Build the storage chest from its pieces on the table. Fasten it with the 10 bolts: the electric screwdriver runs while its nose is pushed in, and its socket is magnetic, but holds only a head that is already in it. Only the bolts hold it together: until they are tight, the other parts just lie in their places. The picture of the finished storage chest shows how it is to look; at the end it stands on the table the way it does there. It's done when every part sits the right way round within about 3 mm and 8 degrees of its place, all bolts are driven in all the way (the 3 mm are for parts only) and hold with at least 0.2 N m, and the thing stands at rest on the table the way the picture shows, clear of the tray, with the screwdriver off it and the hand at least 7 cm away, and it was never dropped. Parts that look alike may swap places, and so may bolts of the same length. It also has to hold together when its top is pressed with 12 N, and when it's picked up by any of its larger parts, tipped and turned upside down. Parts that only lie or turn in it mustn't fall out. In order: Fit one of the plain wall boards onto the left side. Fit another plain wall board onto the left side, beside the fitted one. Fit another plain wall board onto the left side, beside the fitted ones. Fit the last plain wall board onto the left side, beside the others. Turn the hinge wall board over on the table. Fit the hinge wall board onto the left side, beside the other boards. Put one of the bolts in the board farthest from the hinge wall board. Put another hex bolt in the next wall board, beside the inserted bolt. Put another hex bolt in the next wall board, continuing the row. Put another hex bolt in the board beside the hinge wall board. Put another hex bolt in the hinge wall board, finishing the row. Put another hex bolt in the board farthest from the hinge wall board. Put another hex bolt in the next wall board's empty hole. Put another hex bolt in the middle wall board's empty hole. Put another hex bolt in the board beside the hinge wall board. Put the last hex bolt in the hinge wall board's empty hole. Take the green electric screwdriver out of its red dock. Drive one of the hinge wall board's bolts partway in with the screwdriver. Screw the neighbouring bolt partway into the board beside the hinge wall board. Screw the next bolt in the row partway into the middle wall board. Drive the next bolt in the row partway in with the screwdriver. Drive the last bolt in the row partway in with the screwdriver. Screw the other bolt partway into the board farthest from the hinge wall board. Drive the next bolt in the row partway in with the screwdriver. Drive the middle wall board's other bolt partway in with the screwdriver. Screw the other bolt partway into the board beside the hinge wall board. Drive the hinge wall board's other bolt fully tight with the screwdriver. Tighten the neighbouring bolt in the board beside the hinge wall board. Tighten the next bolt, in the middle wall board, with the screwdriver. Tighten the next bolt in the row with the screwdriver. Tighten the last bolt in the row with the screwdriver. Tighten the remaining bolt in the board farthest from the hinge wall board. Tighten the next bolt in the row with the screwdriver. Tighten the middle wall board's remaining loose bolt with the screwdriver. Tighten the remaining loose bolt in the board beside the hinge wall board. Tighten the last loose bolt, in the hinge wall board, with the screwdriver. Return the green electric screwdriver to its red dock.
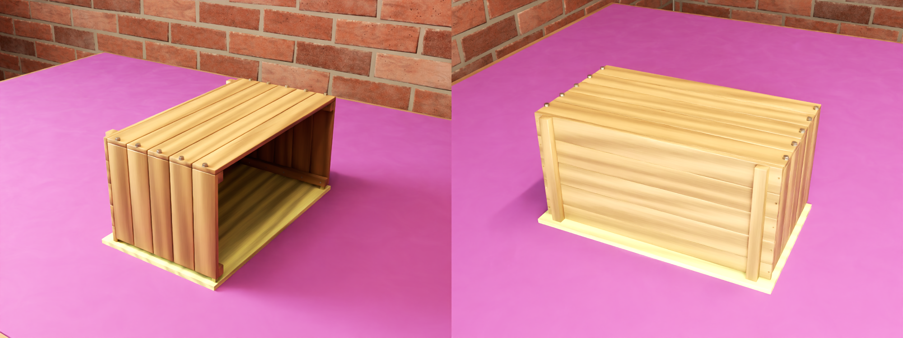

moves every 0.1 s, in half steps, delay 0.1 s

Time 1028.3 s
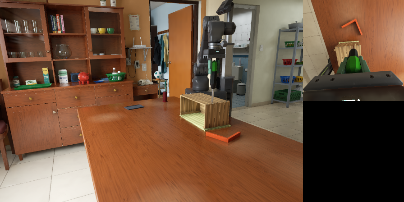C513 R590533528500600500406500466033e609455617

R500496503
hold
hold
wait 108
R506494506
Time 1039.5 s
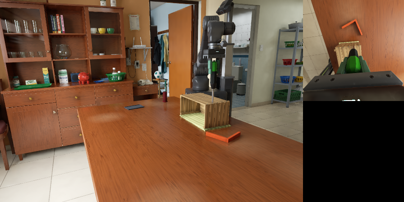C513 R590533528501600500406500466033e609455617

R514492508
R527488513
R534486517
R530490515
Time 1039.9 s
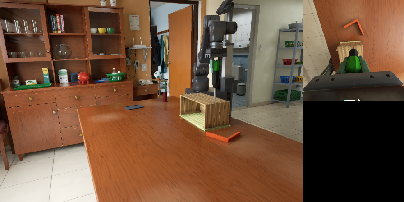C513 R595531530500600500406500466033e611453620

R518498510
R509504506
R501506504
R499508504
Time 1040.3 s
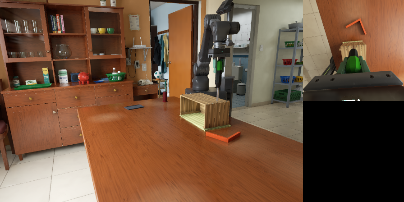C513 R598532531500600500406500466033e612452621

R497508503
R499504501
R499504501
hold
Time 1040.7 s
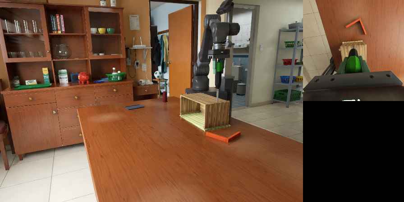C513 R598534531501600500406501466033e612453620

hold
hold
R499504501
hold
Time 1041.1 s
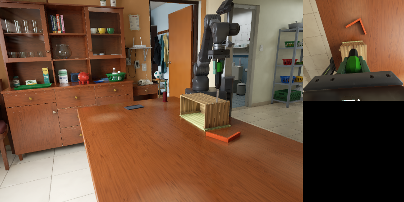C513 R598534531501600500406501466033e612453620

hold
hold
hold
R500502503
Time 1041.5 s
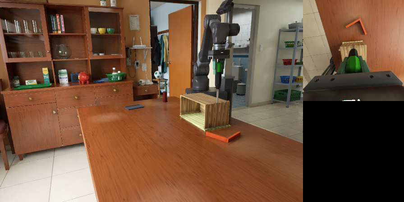C513 R598534531501600500406500466033e612453620

hold
hold
R499504501
R500506503
R500508503
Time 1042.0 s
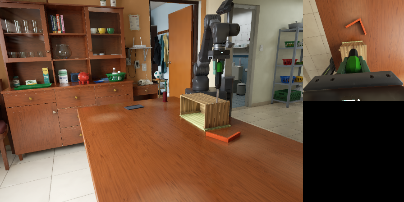C513 R598534531501600500406500466033e612453620

R500508503
R497508503
hold
R499508501
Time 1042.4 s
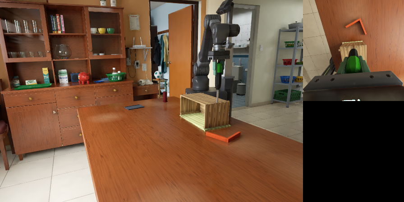C513 R598535531501600499406500466033e612453620

hold
R500506503
hold
hold
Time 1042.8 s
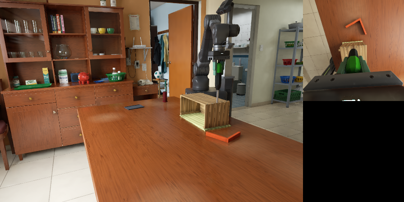C513 R598535531501600499406500466033e612453620

R500506503
hold
hold
hold
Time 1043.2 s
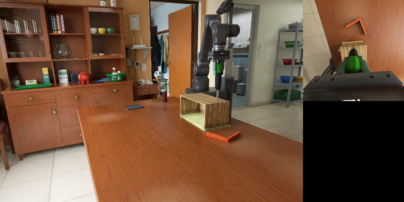C513 R598535531500600499406500466033e612453620

R499506501
hold
hold
hold
